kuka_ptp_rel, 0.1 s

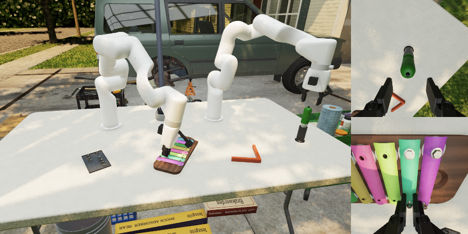R joints 29 28 9 109 -10 55 -14, 466 -40 809, -12 -18 -98, 85 -53 0, 11. L joints -99 15 59 105 -14 68 85, 425 694 999, 0 0 -100, 87 50 0, 60. Camera 1308 -144 1360, -90 16 -41, 17 99 0

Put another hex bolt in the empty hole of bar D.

R: GRIP(25.7)
